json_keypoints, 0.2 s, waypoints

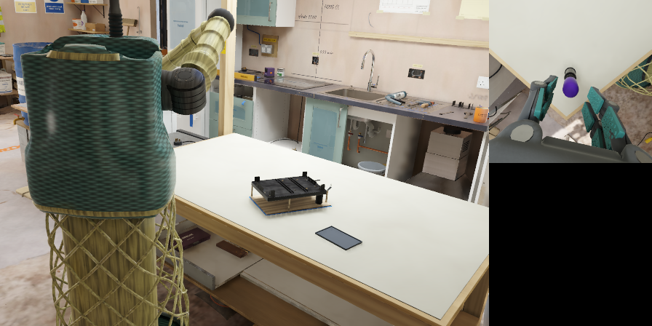R 735 53 231, 0 0 -100, -98 17 0, 56. Base. Camera -1371 -452 800, 94 2 -34, 3 -100 4
{"arm": {"points": [734.9, 53.5, 350.8, 772.4, 46.4, 230.9, 697.6, 59.6, 230.7]}, "base": [0.0, 0.0, 0.000]}

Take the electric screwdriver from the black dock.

{"arm": {"points": [734.0, 54.2, 346.5, 773.1, 47.0, 226.7, 695.3, 60.6, 226.4]}}
